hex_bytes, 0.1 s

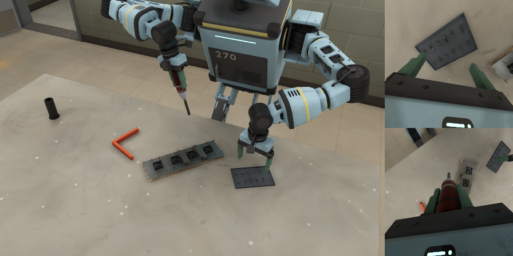R -52 673 1079, 25 96 -11, 70 -26 -67, 37. L 221 856 838, 1 100 -1, -79 1 61, 102. Base. Camera 921, 0 64 77, 100 0 0

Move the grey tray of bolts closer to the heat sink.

8639138697998227B9C1E7D58217F18027F9617257800800800
